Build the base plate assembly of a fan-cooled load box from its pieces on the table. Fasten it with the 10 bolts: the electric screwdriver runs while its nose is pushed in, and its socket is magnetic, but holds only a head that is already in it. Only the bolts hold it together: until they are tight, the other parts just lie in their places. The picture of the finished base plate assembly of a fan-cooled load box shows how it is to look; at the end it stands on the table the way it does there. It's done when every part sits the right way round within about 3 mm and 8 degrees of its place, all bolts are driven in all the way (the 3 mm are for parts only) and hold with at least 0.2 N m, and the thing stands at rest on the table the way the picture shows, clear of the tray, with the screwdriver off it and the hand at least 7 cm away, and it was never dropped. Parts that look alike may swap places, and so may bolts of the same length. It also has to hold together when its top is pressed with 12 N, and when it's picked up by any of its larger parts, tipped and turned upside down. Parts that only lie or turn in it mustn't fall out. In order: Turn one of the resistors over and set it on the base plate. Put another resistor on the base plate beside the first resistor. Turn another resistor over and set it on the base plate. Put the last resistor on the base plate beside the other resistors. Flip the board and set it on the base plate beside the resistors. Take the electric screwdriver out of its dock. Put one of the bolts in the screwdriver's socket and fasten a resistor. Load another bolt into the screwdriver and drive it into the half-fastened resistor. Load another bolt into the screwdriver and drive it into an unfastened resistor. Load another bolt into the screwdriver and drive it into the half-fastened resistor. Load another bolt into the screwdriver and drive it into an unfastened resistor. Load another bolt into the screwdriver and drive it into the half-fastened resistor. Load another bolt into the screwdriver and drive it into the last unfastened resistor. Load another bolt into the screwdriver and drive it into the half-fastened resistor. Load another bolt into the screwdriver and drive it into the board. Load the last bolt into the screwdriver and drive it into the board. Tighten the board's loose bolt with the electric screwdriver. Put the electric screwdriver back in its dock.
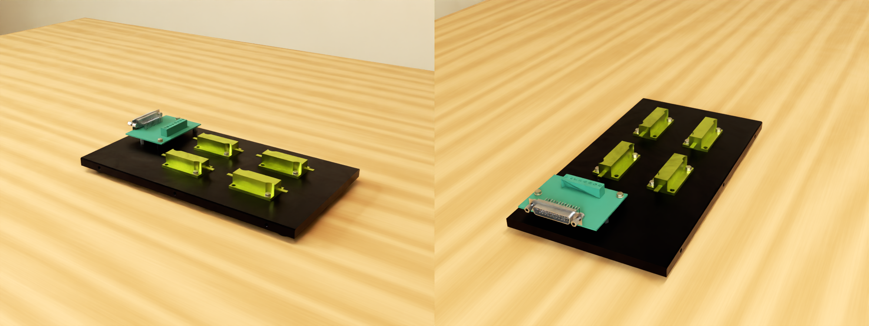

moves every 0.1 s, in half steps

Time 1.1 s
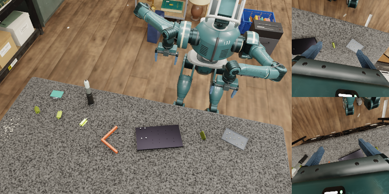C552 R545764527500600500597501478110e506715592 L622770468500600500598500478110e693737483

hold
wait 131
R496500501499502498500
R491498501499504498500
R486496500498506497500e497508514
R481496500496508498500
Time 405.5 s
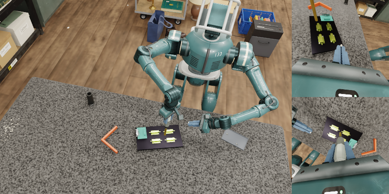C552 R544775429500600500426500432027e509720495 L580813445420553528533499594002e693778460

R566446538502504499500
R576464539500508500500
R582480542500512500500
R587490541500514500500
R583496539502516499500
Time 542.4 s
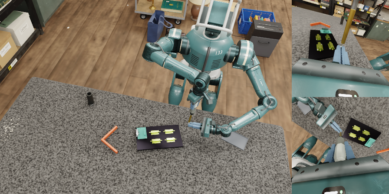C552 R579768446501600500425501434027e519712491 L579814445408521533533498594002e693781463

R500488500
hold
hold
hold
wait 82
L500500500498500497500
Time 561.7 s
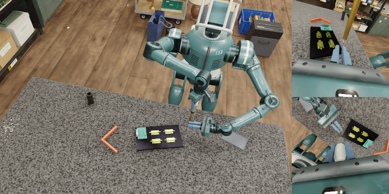C552 R580765445501600501430501429027e520710491 L580814445410529532533499594010e694777461

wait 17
R498498501
R488498500 L508500497
R474498500 L519500492499500498500
R446498502 L540498488496500491500
R420500502 L562492485494500480500
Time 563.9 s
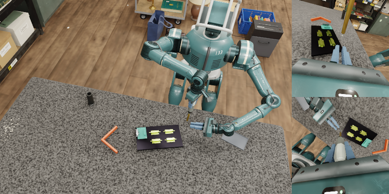C552 R576765445501600501430501429027e516711493 L583814444410530532533499594010e697775461

R405506505 L579486486487500463500
R404514503500502500500 L589482489482502447500
R404520503e445518541 L593478489477502436500
R404524503501502502500 L595476488477500432500e521376498
R404524503500502500500 L601474486477500429500
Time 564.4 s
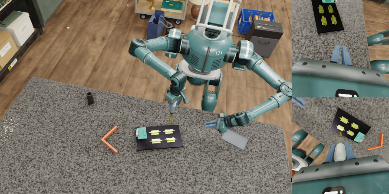C552 R548769446501600501429501429027e500715504 L608809440437574523533499594010e707748461

R404524503500502500500 L604474487476500427500
R402526507500504500500 L604476487475500430500
R400522508 L597470487477500432500e484428505
R402524507500502500500 L579472489482500443500
R403524506501502502500 L557478491487500458500
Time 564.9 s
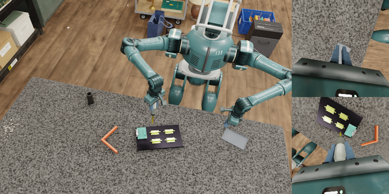C552 R524776448501600500428501431027e488724515 L631803437486599505532500595010e706728463

R418526503501502502500e478514529 L533486495493500478500
R437534503
R462536501500502500500
R483532499
R496518498
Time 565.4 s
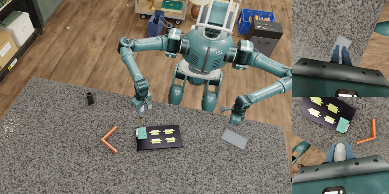C552 R507786449501600501426502432027e484728520 L637800436500600501531499595010e705725463

hold
hold
hold
L500500500499500498500
hold
hold
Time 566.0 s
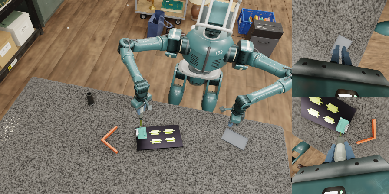C552 R507786448501600501426501432027e484728519 L637800436500600500531500595010e705725463

hold
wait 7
R500502500
R500512500
R500518500
R498516501
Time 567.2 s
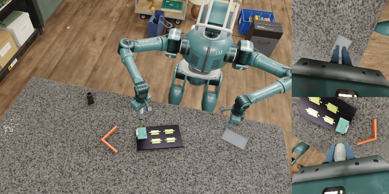C552 R507789448501600501426501432027e484729519 L637800436500600500531500595010e705725463

R498510501
R498506501
R500504500
R500504500
hold
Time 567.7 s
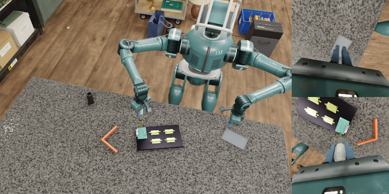C552 R507791448501600501426501432027e484730519 L637800436500600500531500595010e705725463

hold
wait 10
R501500502
R501504502
R501508502
R500510500
